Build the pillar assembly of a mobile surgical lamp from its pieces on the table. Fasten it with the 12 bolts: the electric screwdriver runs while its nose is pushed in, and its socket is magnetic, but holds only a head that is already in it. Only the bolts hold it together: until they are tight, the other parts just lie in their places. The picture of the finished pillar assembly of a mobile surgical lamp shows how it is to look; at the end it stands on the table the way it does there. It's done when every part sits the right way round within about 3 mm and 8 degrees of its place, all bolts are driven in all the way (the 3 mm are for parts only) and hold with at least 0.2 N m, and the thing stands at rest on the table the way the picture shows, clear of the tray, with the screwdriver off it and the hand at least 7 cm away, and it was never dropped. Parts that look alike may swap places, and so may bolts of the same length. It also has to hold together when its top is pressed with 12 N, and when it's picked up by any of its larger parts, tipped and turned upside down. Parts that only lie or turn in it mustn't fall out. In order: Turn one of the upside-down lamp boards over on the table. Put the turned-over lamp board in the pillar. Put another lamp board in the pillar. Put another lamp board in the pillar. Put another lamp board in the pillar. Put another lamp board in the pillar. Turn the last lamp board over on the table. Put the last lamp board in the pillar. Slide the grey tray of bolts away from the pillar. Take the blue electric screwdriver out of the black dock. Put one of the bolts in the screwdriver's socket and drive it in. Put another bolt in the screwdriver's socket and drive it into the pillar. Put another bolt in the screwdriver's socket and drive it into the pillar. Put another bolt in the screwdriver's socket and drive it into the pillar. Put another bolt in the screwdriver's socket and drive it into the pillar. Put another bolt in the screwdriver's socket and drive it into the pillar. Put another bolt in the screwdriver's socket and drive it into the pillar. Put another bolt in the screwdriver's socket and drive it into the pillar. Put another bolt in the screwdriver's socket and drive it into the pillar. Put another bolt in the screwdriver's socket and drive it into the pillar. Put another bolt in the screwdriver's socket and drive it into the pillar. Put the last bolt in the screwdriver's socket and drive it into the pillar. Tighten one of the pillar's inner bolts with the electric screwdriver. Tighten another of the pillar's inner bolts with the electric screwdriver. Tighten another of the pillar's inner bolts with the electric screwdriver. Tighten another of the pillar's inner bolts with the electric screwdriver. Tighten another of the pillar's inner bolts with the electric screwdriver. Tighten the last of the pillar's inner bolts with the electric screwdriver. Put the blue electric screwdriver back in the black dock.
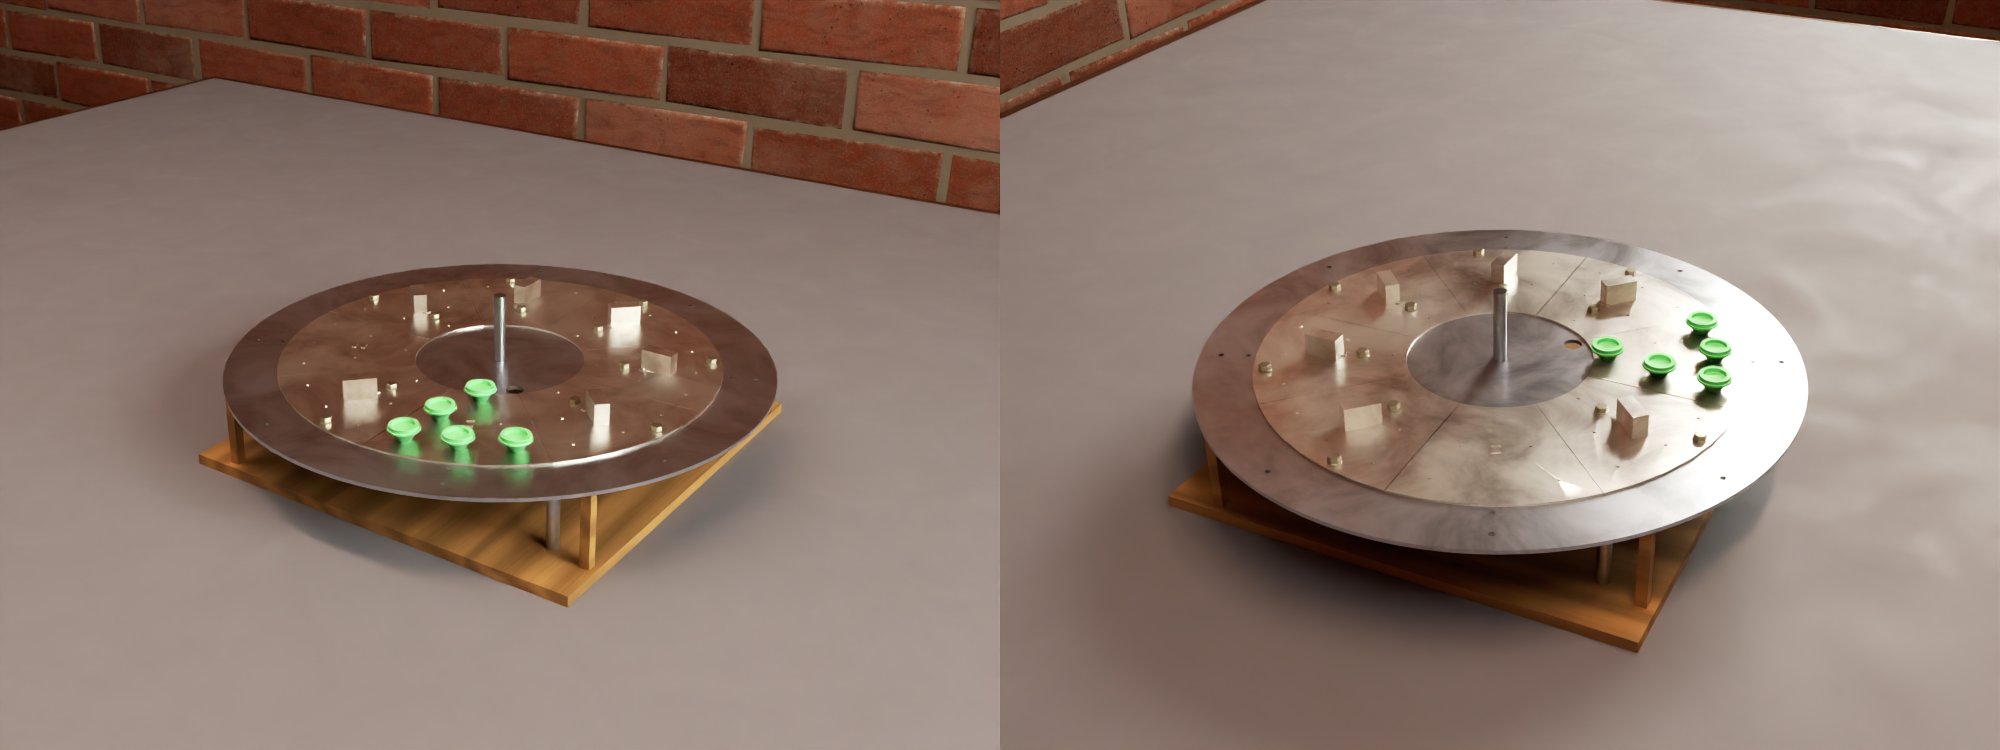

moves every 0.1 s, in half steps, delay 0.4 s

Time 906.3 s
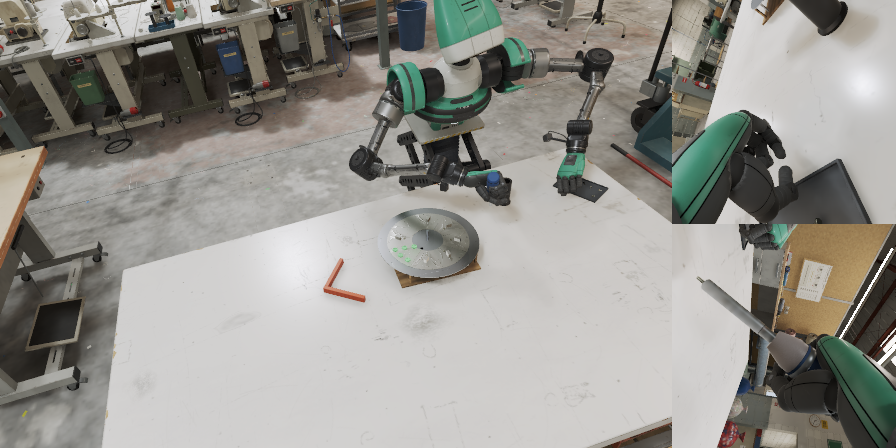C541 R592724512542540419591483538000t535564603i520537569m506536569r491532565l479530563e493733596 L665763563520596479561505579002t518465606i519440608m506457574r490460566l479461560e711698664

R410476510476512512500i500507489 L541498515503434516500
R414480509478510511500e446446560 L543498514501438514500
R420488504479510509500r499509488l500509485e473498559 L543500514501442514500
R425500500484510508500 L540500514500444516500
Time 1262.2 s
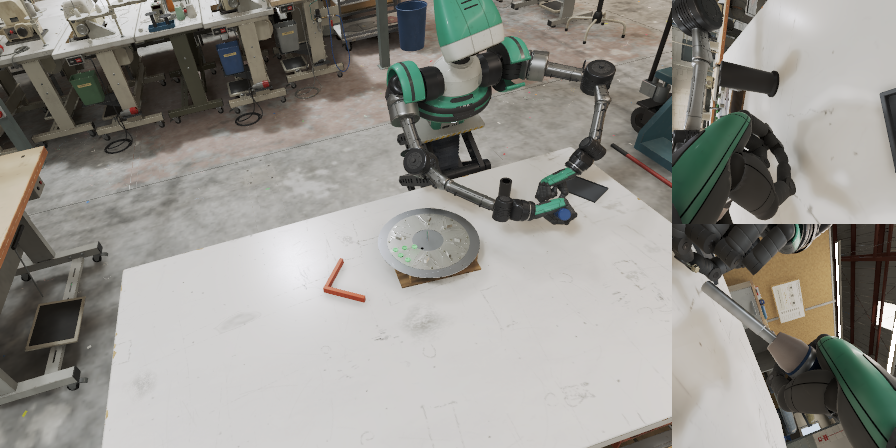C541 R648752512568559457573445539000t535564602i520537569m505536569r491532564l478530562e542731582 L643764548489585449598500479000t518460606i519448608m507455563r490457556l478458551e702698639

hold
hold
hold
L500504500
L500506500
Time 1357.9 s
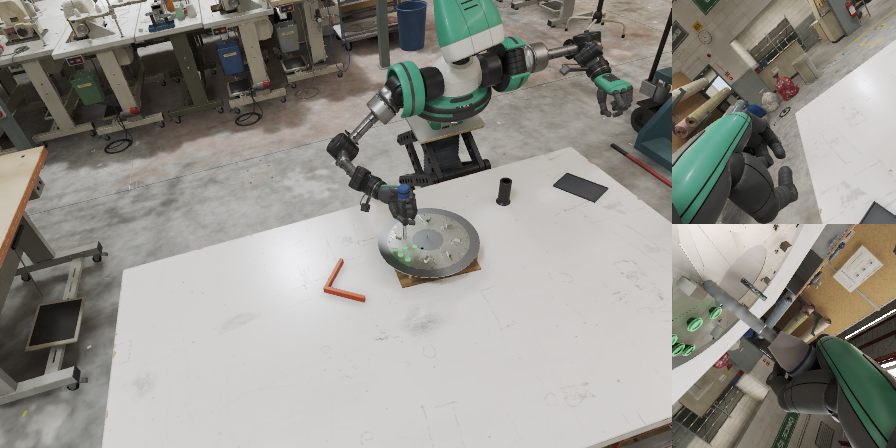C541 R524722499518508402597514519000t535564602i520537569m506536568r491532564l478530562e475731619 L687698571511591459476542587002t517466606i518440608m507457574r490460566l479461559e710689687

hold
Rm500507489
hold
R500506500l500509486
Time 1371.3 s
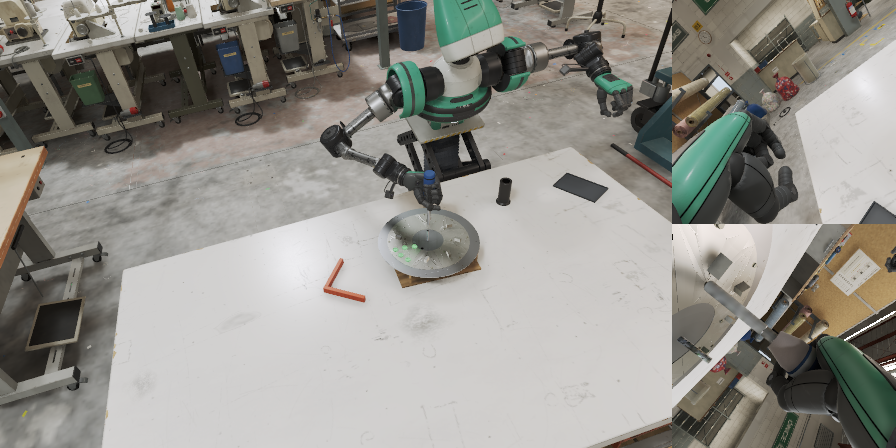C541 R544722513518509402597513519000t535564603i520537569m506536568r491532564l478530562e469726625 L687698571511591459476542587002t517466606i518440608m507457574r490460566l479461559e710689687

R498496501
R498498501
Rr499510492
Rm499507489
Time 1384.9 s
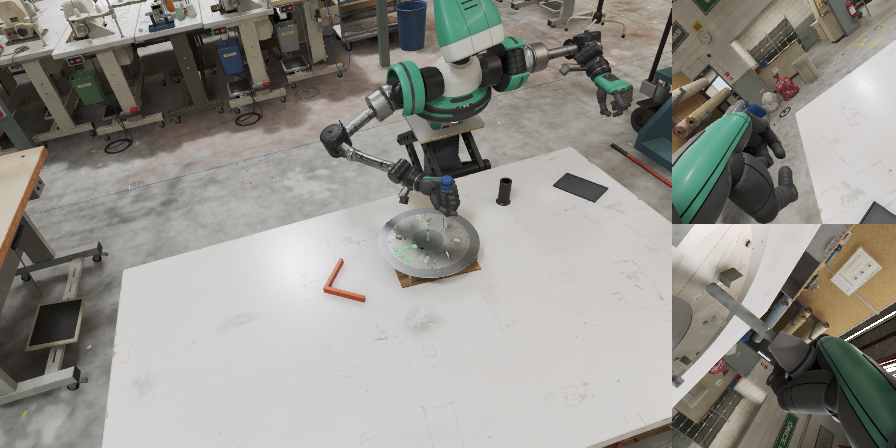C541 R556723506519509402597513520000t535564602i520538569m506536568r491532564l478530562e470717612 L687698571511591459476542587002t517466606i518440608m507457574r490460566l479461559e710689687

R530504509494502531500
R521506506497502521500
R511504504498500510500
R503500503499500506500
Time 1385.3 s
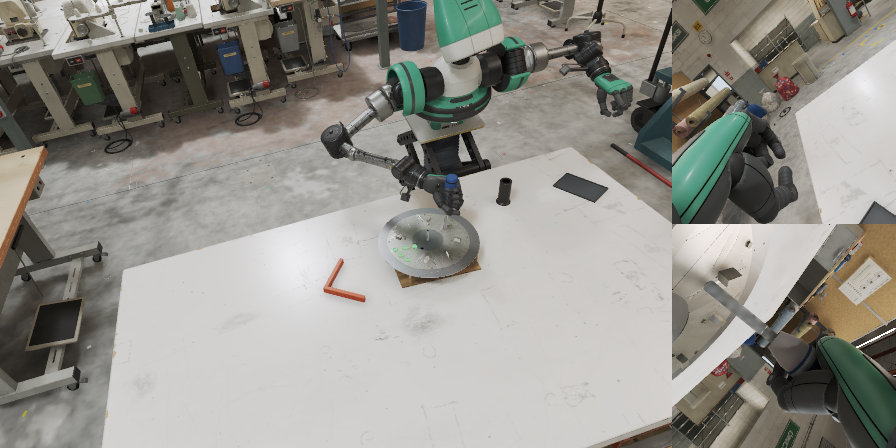C541 R559723507518508402595524520000t535564602i520538569m505536568r491532564l478530562e472718610 L687698571511591459476542587002t517466606i518440608m507457574r490460566l479461559e710689687

R497494503500500500500r498510491
R484486500503500485500
R471474496505500472500
R464466494507500468500
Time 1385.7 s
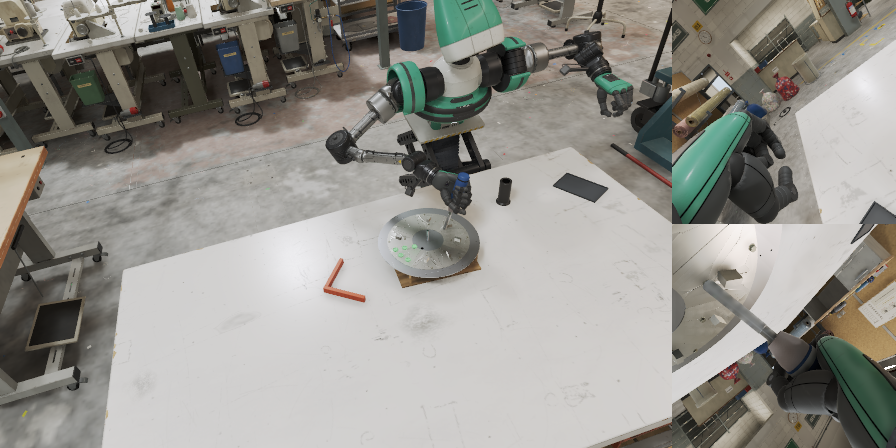C541 R564723507517508402590539518000t535564602i520537569m505536568r491532564l478530562e475721607 L687698571511591459476542587002t517466606i518440608m507457574r490460566l479461559e710689687

R465470492507500471500
R479482494504500483500
R493494498l501509486
hold
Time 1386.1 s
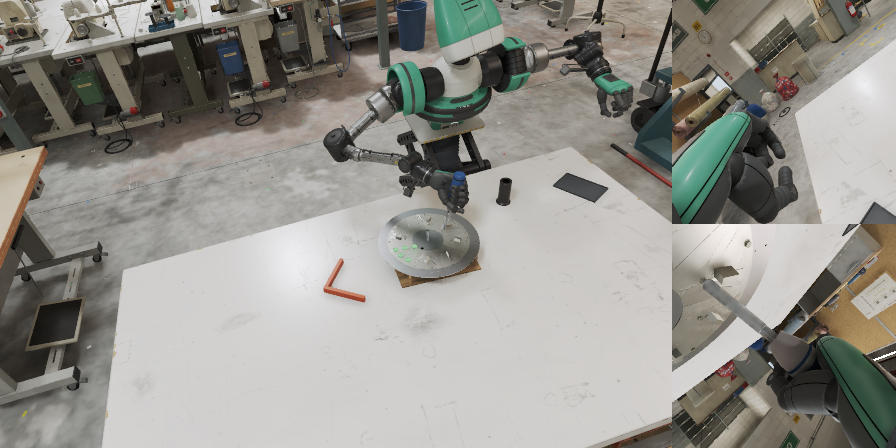C541 R561721507517508402594530519000t535564602i520537569m505536568r491532564l478530562e473719609 L687698571511591459476542587002t517466606i518440608m507457574r490460566l479461559e710689687

Rr499510492
hold
Rm501507489
hold
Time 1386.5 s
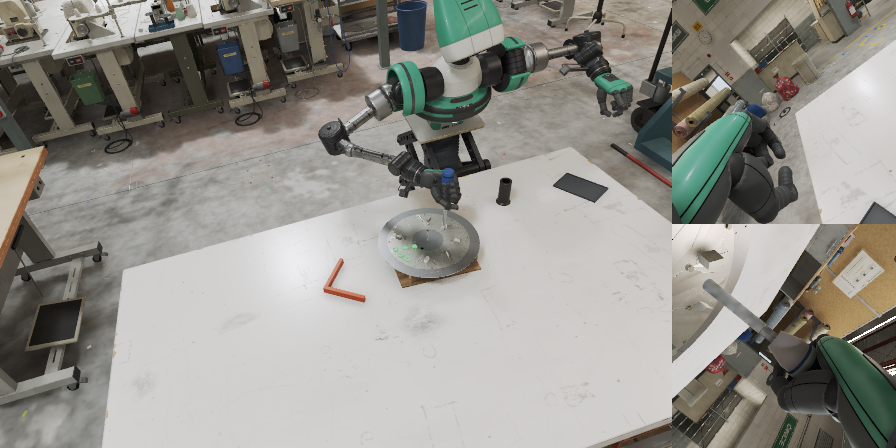C541 R556717506519508402597516520000t535564602i520537569m505536568r491532564l478530562e470714611 L687698571511591459476542587002t517466606i518440608m507457574r490460566l479461559e710689687

Ri500506487
Rm500507489
hold
hold
hold
Rl500509487
hold
hold
hold
hold
Ri501506487m499507489
hold
hold
hold
hold
Rm500507489
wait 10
R503492503502498499500
R511480507502492496500
R526470515502484496500r498510491
R550470523502476496500m501507489
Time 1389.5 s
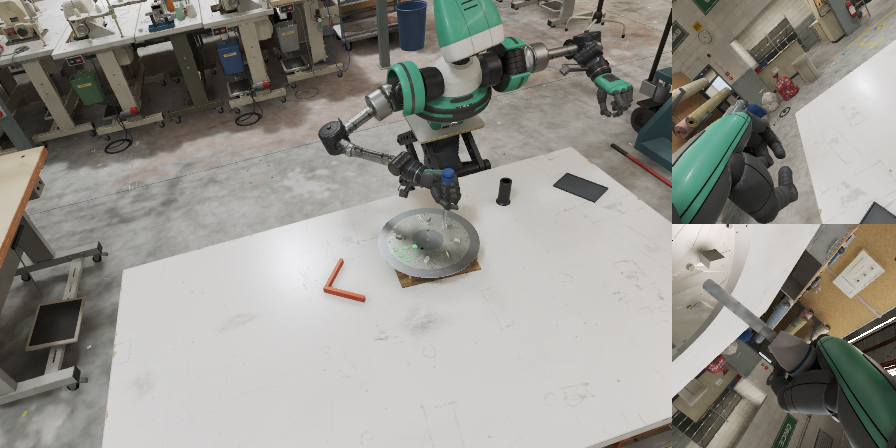C541 R556717506519508402597516520000t535564602i520537569m505536568r491532564l478530562e470714611 L687698571511591459476542587002t517466606i518440608m507457574r490460566l479461559e710689687

R571472532502468499500
R580474540503464500500e537538467
R583472543501462502500r499510491
R580470543500460500500e548528460
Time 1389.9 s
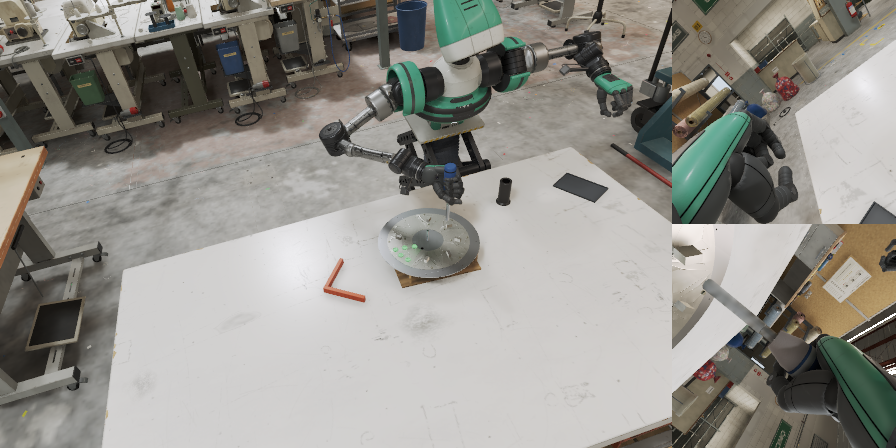C541 R562712509529508405594514530000t535564602i520537569m506536568r491532564l478530562e472716609 L687698571511591459476542587002t517466606i518440608m507457574r490460566l479461559e710689687

R581470542502460499500
R583472540502462499500m500507488
R583478540501464502500
R577482537501470502500e552506459
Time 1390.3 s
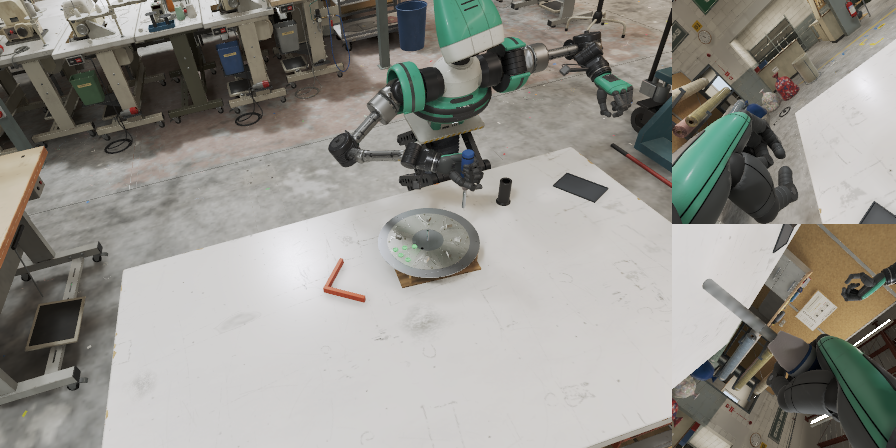C541 R579707517551508414585514551000t535564602i520537569m506536568r491532564l478530562e478722603 L687698571511591459476542587002t517466606i518440608m507457574r490460566l479461559e710689687

R566488533501478502500m499507489
R550496526
R531502516502496499500
R514502507
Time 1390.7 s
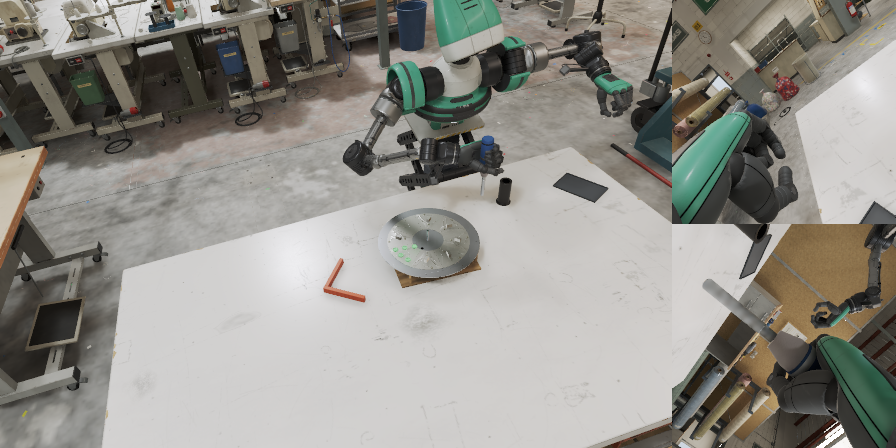C541 R597702526572508431568514572000t535564602i520537569m506536568r491532564l478530562e491727594 L687698571511591459476542587002t517466606i518440608m507457574r490460566l479461559e710689687

R503500503
R498498501501500502500
Rm500507489r499510492
hold
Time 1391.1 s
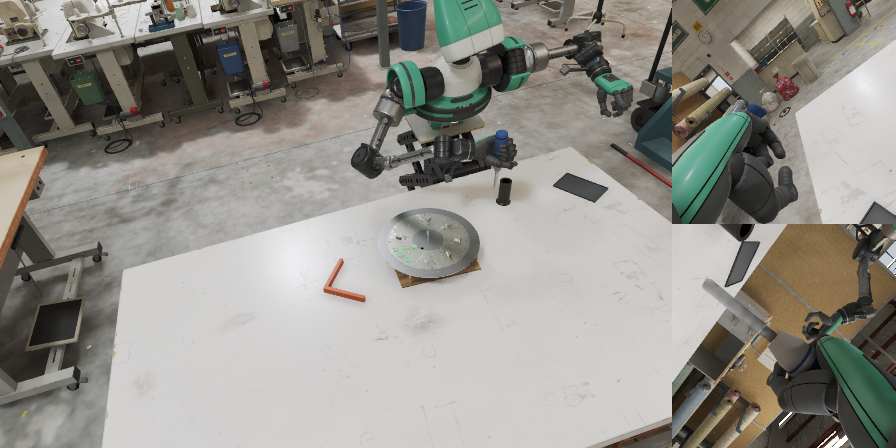C541 R607702531577507437562513577000t535564602i520537569m505536568r491532564l478530562e498728590 L687698571511591459476542587002t517466606i518440608m507457574r490460566l479461559e710689687

B498500500
B488500500
R500496503500500503500 B473501500
B459501500
B451501500
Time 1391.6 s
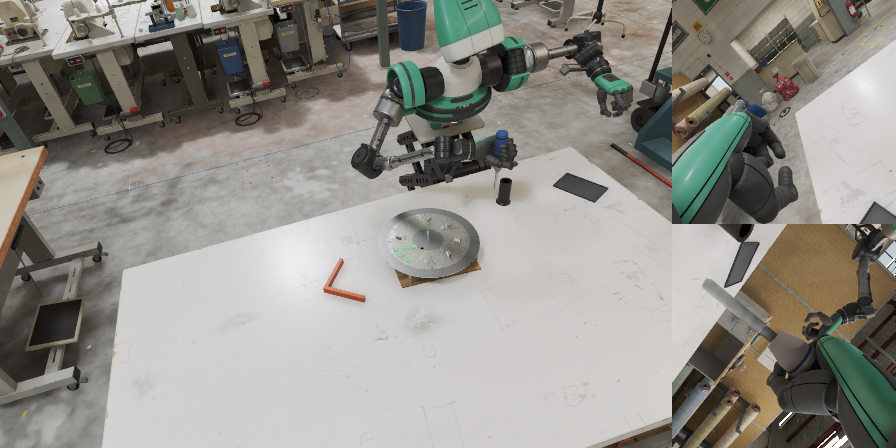C541 R607702531577508437562513577000t535564602i520537569m505536568r491532564l478530562e498728590 L687698571511591459476542587002t517466606i518440608m507457574r490460566l479461559e710689688

B449501500
B455501499
B466501499
B482501500
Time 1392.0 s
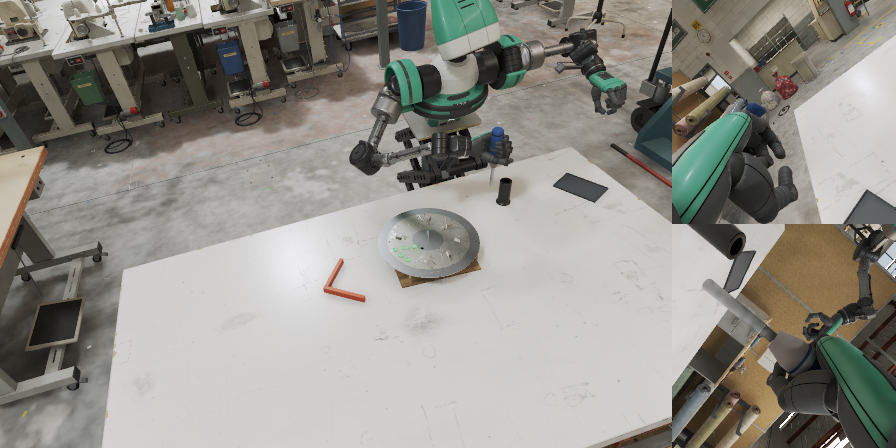C541 R605703540577508437562513577000t535564602i520537569m505536568r491532564l478530562e495728599 L685699580511591460476542587002t517466606i518440608m507457574r490460566l479461559e707689697

hold
hold
hold
hold
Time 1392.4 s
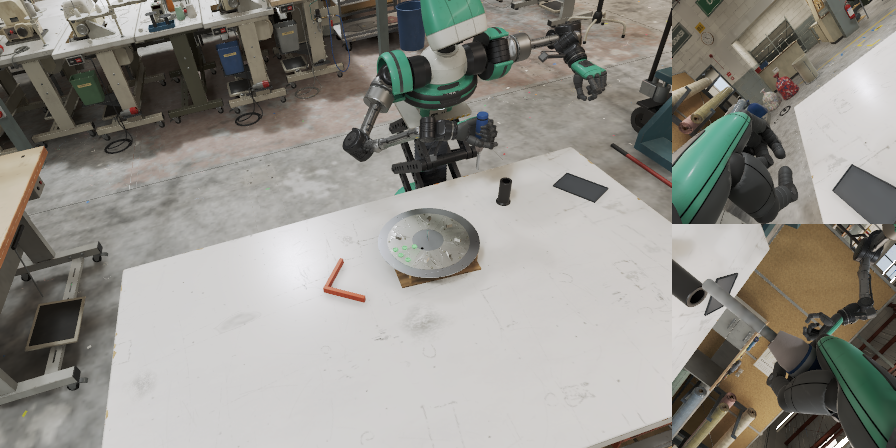C541 R599702561577508437562514577000t535564602i520537569m505536568r491532564l478530562e490728619 L679698601511590459476543587002t517466606i518440608m507457574r490460566l479461559e702689717

R498494507
hold
hold
hold
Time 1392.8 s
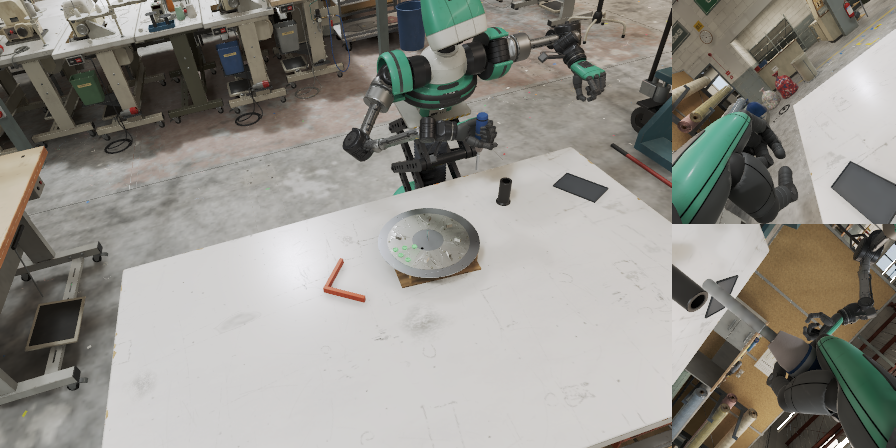C541 R599703560577508437562513577000t535564602i520537569m505536568r491532564l478530562e490728619 L680699600511591460476542587002t517466606i518440608m507457574r490460566l479461559e702689717

hold
hold
hold
hold
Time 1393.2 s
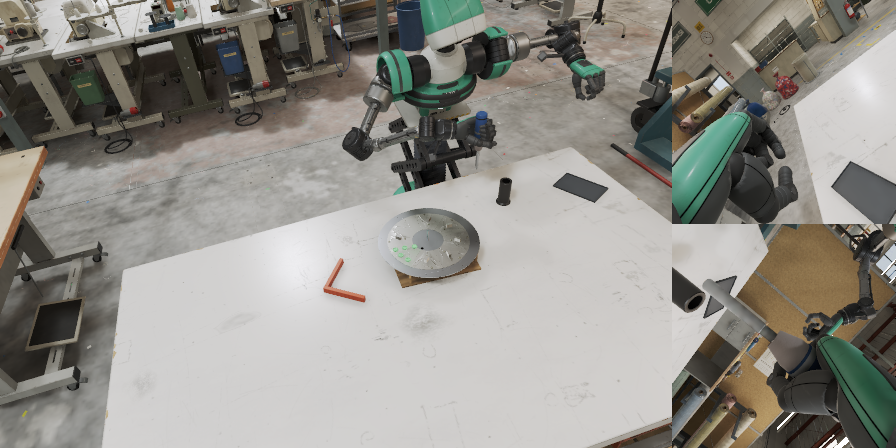C541 R599702560577508437562514577000t535564602i520537569m505536568r491532564l478530562e490728619 L680698601511591459476542587002t517466606i518440608m507457574r490460566l479461559e702689717

hold
hold
hold
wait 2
R504500499
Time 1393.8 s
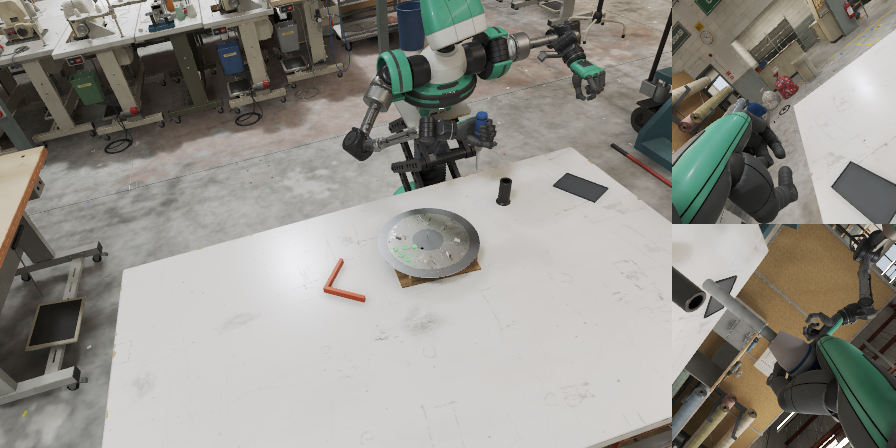C541 R599702560577508437562514577000t535564602i520537569m505536568r491532564l478530562e490728619 L680698601511591459476542587002t517466606i518440608m507457574r490460566l479461559e702689717

R523500494m501507489
R544502490l500509487
R561504486
R571506483
R576508482500500500500
R568518482m500507490
R549538488
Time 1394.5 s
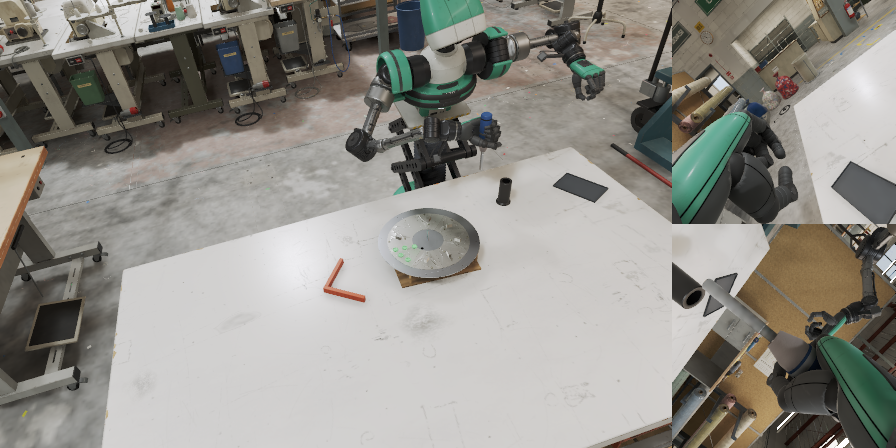C541 R604703559577508437562514577000t535564602i520537569m506536568r491532564l478530562e494728617 L679698601511591459476542587002t517466606i518440608m507457574r490460566l479461559e702689717

R530558493e522520508
R513572500m499507489
R500570500
R498558501
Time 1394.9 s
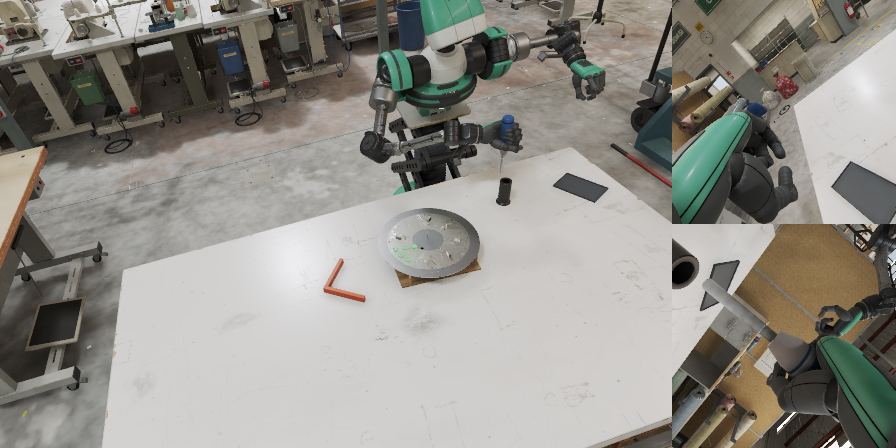C541 R620706555577508437562514578000t535564602i520537569m506536568r491532564l478530562e508729612 L680698601511591459476542587002t517466606i518440608m507457574r490460566l479461559e702689717

R500540500
R500520500
hold
Rr498510491
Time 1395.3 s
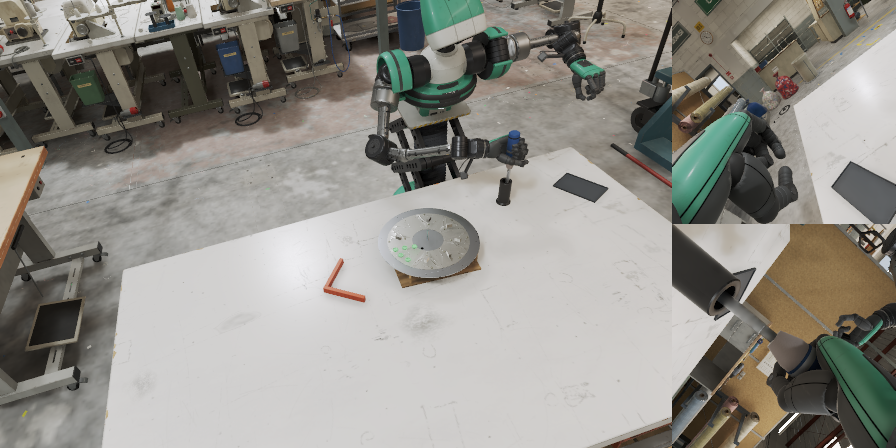C541 R624720554577507437562514577000t535564602i520537569m505536568r491532564l478530562e511735615 L680698601511591459476542587002t517466606i518440608m507457574r490460566l479461559e702689717

hold
hold
Ri501507488
R500502500
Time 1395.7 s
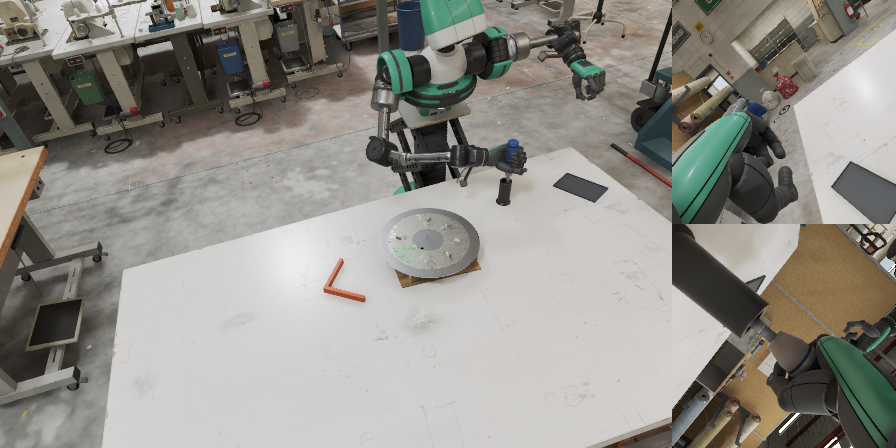C541 R624725554577507437562514577000t535564602i520537569m505536568r491532564l478530562e511737617 L680698601511591459476542587002t517466606i518440608m507457574r490460566l479461559e702689717

R500508500
R501510502r499510491e496502501
R501510502m500507489
R500508500
R499508498
R497508500
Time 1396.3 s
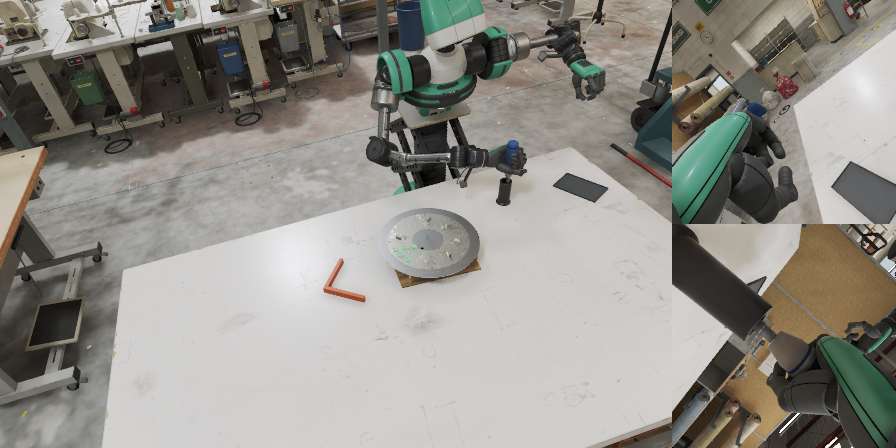C541 R624727554577507437562514577000t535564602i520538569m505536568r491532564l478530562e511738617 L680698601511591459476542587002t517466606i518440608m507457574r490460566l479461559e702689717

R498510501
R500510500
R500510500
R501510502
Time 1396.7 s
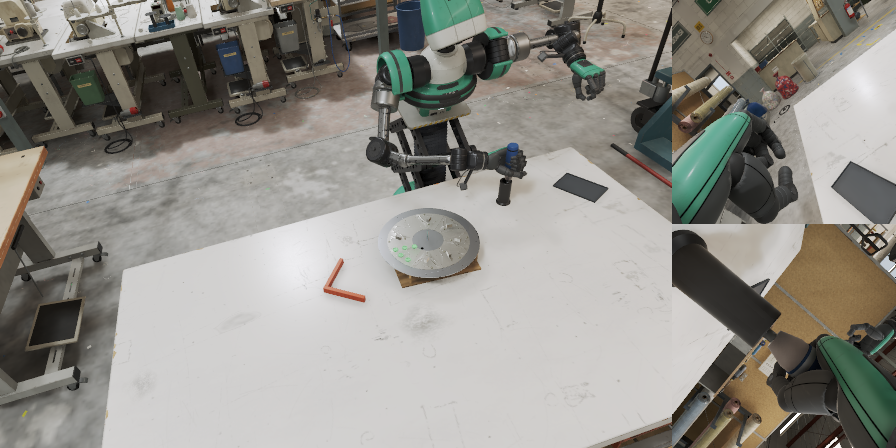C541 R624729553577507437562514577000t535564602i520538569m505536568r491532564l478530562e511738618 L680698601511591459476542587002t517466606i518440608m507457574r490460566l479461559e702689717

R501512502
R500498500r499510492
hold
hold
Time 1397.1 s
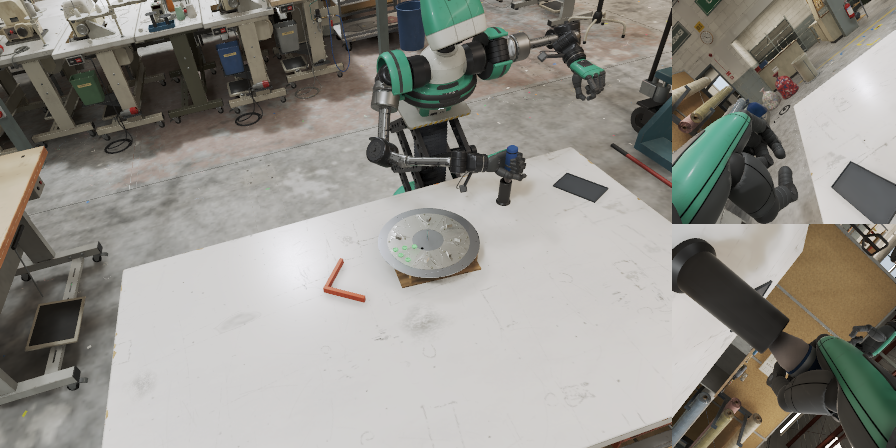C541 R624731553577507437562513577000t535564602i520538569m505536568r491532564l478530562e511739618 L680698601511591459476542587002t517466606i518440608m507457574r490460566l479461559e702689717

R500498503
hold
hold
Ri500506487
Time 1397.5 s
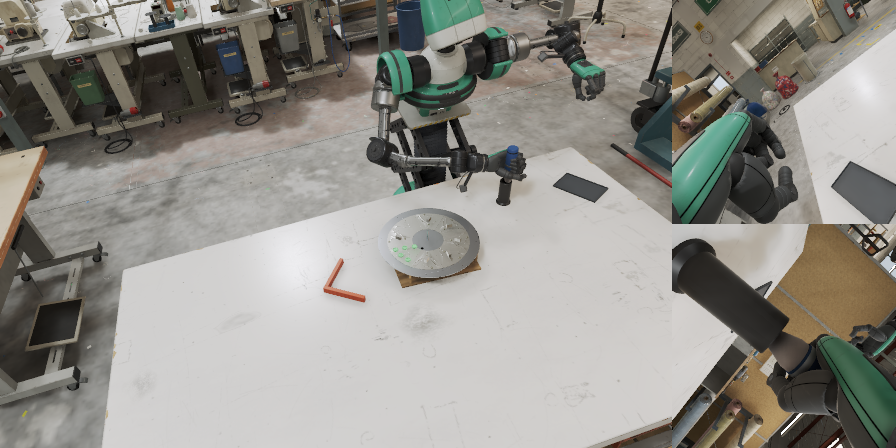C541 R624731553577508437562514577000t535564602i520538569m505536568r491532564l478530562e511739618 L680699600511591459476542587002t517466606i518440608m507457574r490460566l479461559e702689717

Rl500509486
hold
R500500500
R503500500
R504500502
R504500505m501507489
Rt499503499
R498500504
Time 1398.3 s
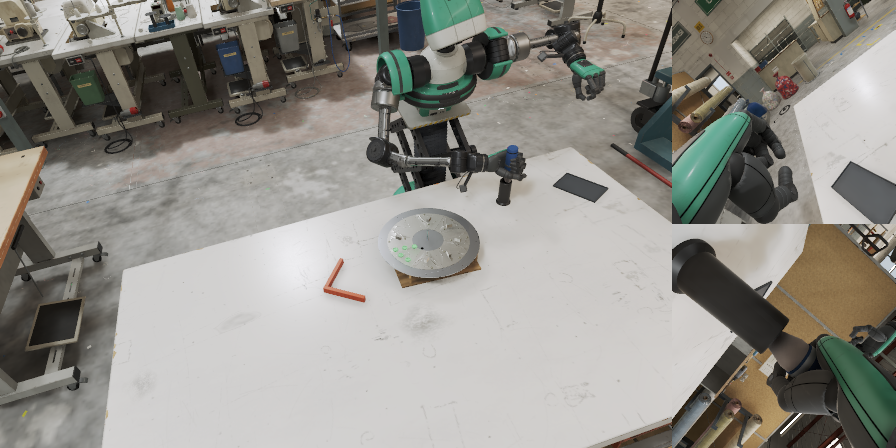C541 R624731553577508437562514577000t535564602i520538569m505536568r491532564l478530562e512739618 L680698601511591459476542587002t517466606i518440608m507457574r490460566l479461559e702689717

R497500505502500499500m500507489
R495500504t500502499i501506487
R496500501
R494500499t500501499
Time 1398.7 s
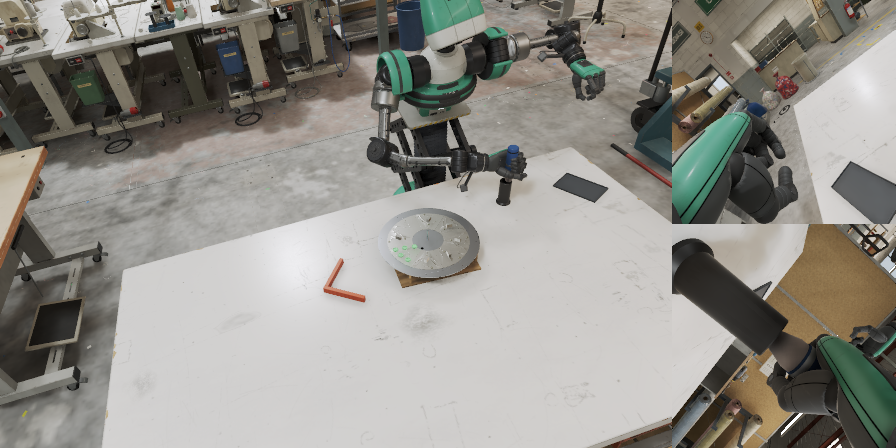C541 R624731554577508437562514577000t535564603i520538569m506536568r491532564l478530562e512739618 L680698601511591459476542587002t517466606i518440608m507457574r490460566l479461559e702689717

hold
R495500497
R496500495
R499498496r499510491
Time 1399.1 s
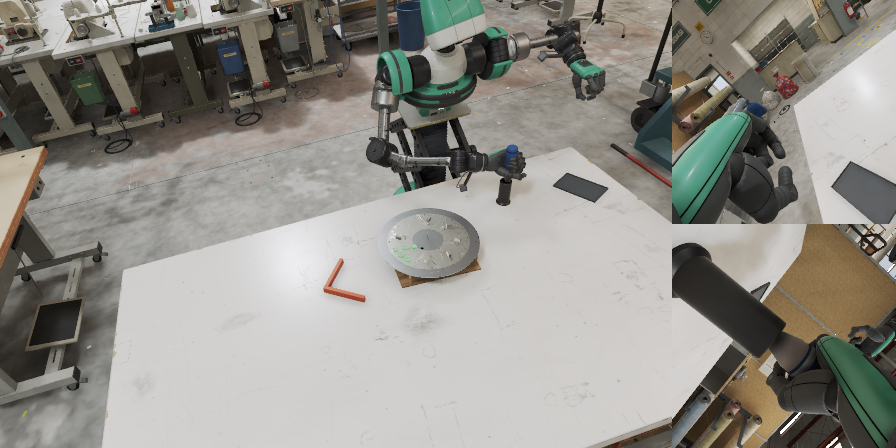C541 R624731554577508437562513578000t535564603i520538569m506536568r491532564l478530562e511740619 L680698601511591459476542587002t517466606i518440608m507457574r490460566l479461559e702689717

R502498496m499507489l501509486
R503498500
R504496505t499502499
hold
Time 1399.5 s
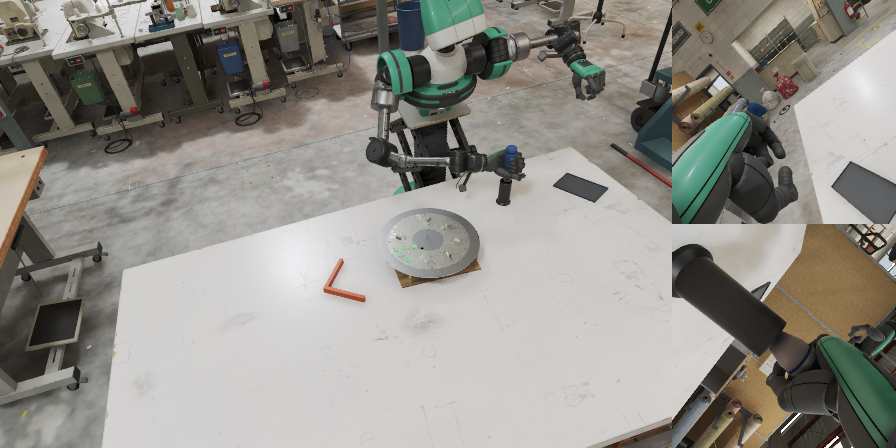C541 R623731554577508437562513577000t535564603i520538569m506536568r491532564l478530562e511740619 L680698601511591459476542587002t517466606i518440608m507457574r490460566l479461559e702689717

R504498502
hold
Rt499503498m500507489
hold
Rt498503498
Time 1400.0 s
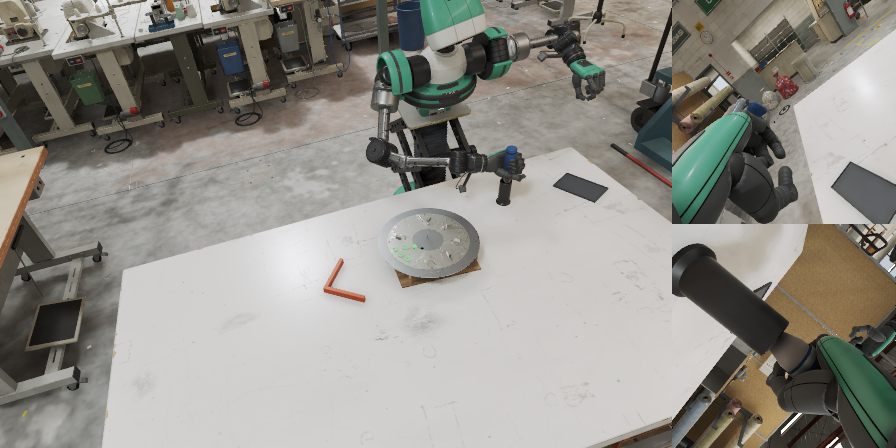C541 R623731554577508437562513578000t535564603i520537568m505536568r491532564l479530562e511740619 L679698601511591459476542587002t517466606i518440608m507457574r490460566l479461559e702689717

Rt498503498e555550538
Rl500509487
R503508500t500502499i501506488r499510492
R500498500t500501500 L500500500
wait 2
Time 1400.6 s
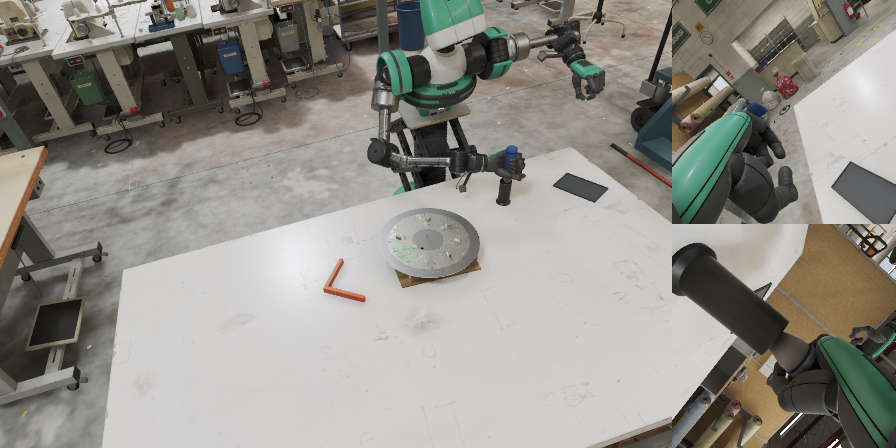C541 R624731554578507438561514578000t534564602i520537568m505536568r491532564l479530562e516743621 L679698601511591459476542587002t517466606i518440608m507457574r490460566l479461559e702689717

hold
hold
hold
hold
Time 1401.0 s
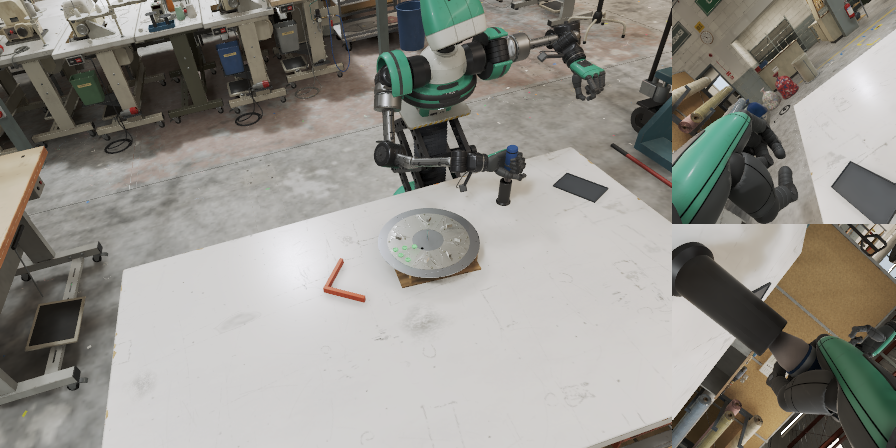C541 R624731554577508437562513578000t535564603i520537569m505536568r491532564l478530562e518745623 L680699601511591459476542587002t517466606i518440608m507457574r490460566l479461559e702689717

hold
R502498496
R504500492
R503500495
R504500502
R505500506
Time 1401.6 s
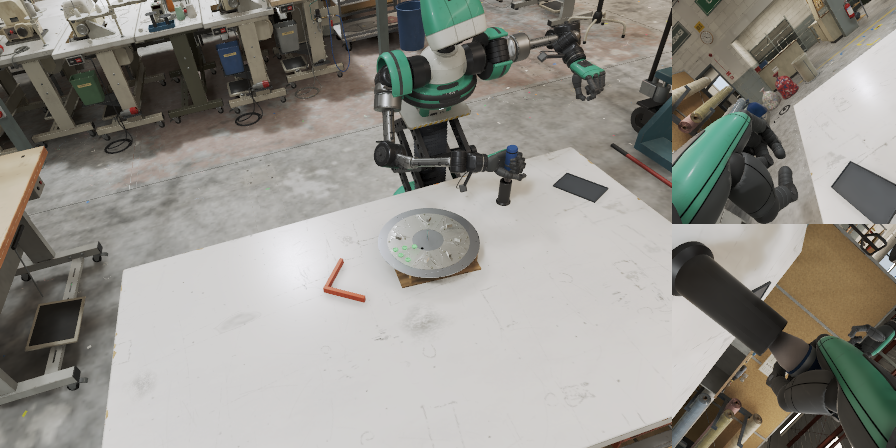C541 R624731554577508437562513578000t535564603i520537569m505536568r491532564l478530562e518746623 L680699601511591459476542587002t517466606i518440608m507457574r490460566l479461559e702689717

R504502507
R502502509
R499502508
R496500508
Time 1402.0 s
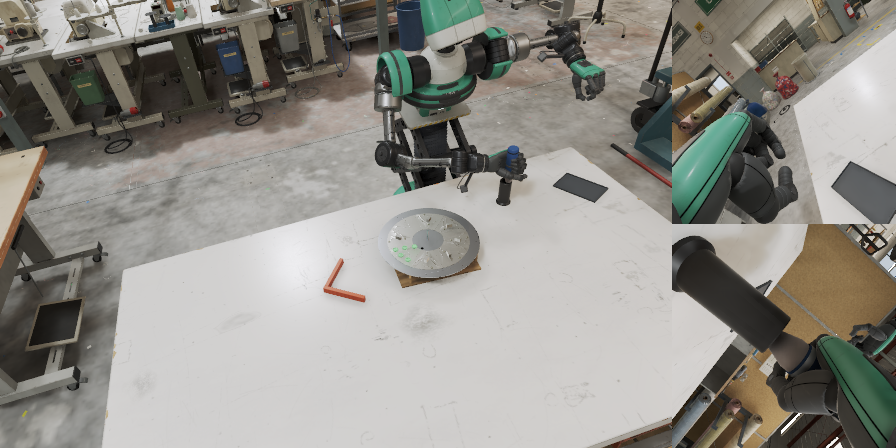C541 R624731553577508437562513578000t535564603i520537568m505536568r491532564l478530562e519745623 L680699601511591459476542587002t517466606i518440608m507457574r490460566l479461559e702689717

R494500505
R493502501
R492500496
R492500494r498510491
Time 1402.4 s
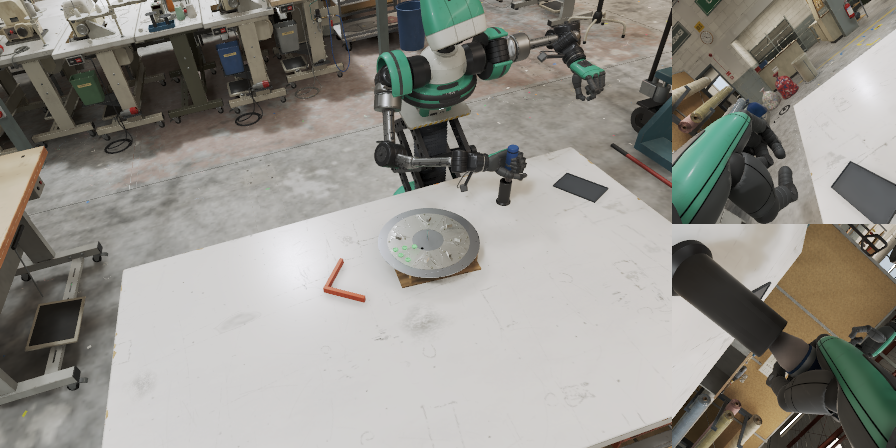C541 R624731554578508437562513578000t535564603i520537569m505536568r491532564l478530562e519745623 L680699601511591459476542587002t517466606i518440608m507457574r490460566l479461559e702689717

R495500491
R498500491
R503494495
R506494501
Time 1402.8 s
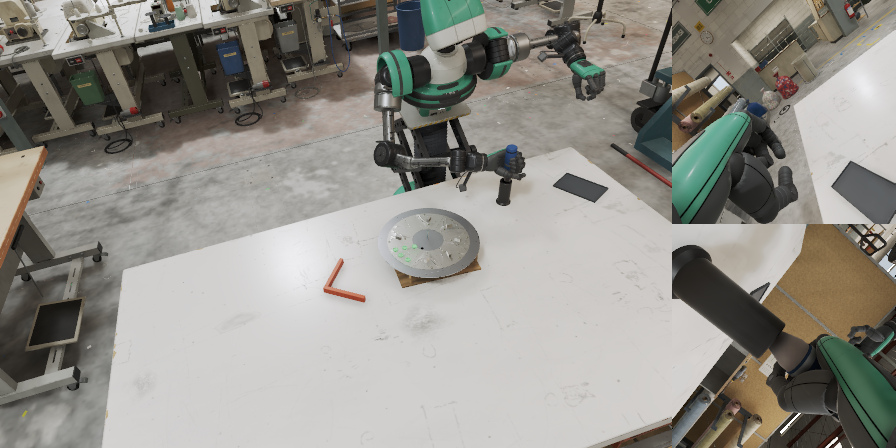C541 R623731554577508437562513578000t535564603i520538569m505536568r491532564l478530562e518746623 L680699601511591459476542587002t517466606i518440608m507457574r490460566l479461559e702689717

R507498505
R507500505
Rr499510492
R504500502
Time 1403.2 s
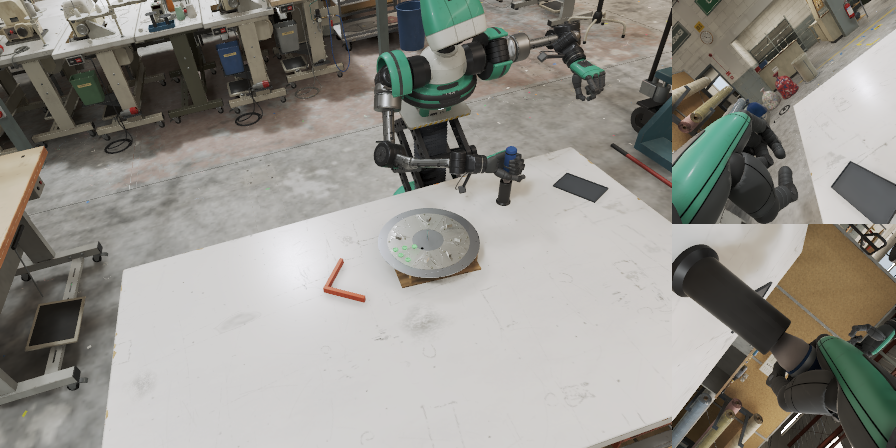C541 R623732553577508437562513578000t535564603i520537569m505536568r491532564l478530562e518746623 L680699601511591459476542587002t517466606i518440608m507457574r490460566l479461559e702689717

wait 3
Re528518518
hold
R506502501
R506508501499502498500
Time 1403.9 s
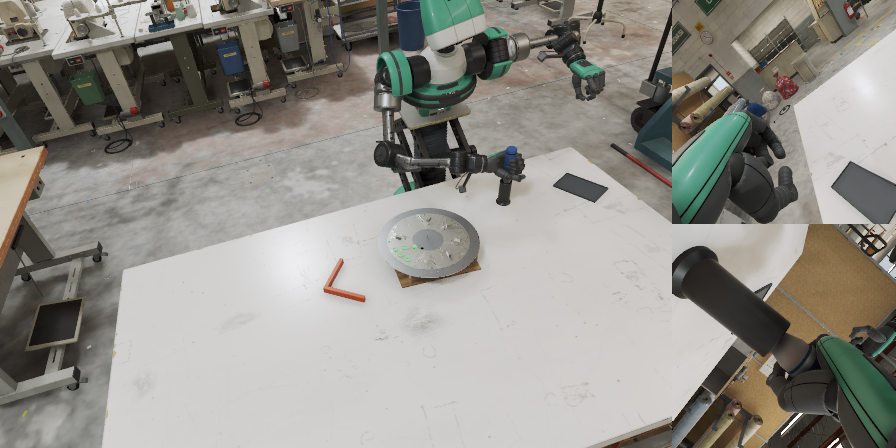C541 R623732554578508437561513578000t535564603i520537569m505536568r491532564l478530562e518746623 L679699601511591459476542587002t517466606i518440608m507457574r490460566l479461559e702689717

R504512502
R506510501
Rt499502498
R502500499501500502500t499503498
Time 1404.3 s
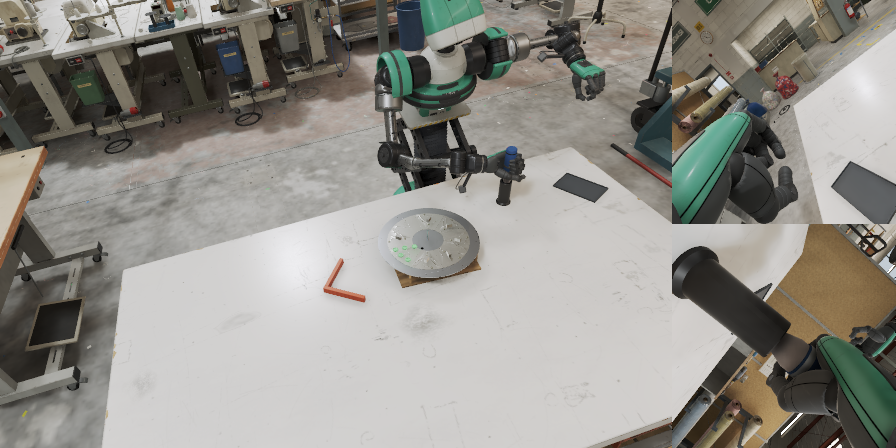C541 R623732554578508437561513578000t535564603i520537568m505536568r491532564l478530562e522748625 L679698601511591459476542587002t517466606i518440608m507457574r490460566l479461559e702689717

hold
R503496500t499502499
hold
hold
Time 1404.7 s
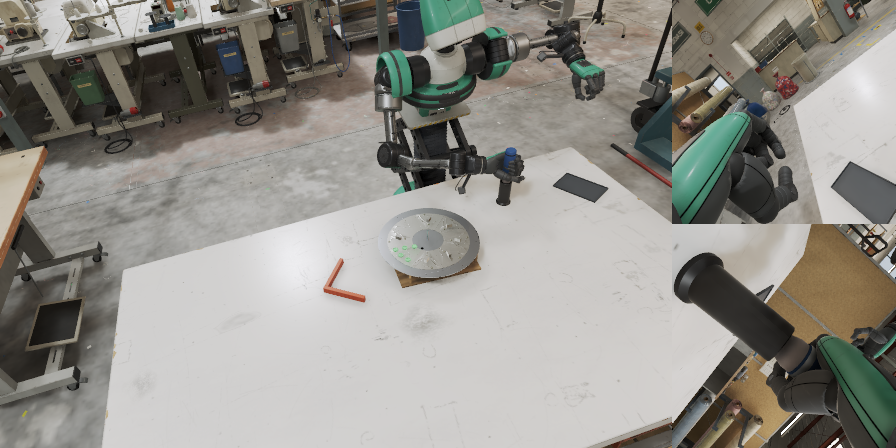C541 R623733554577508437562513578000t535564603i520537568m505536568r491532564l478530562e521748626 L679698601511591459476542587002t517466606i518440608m507457574r490460566l479461559e702689717

hold
hold
R503498500499500498500i500502497m500501498r500503497l500505495
Rt499498502i500499503m500501499
Rt498486512i500500526m500500510r500500503l501502498
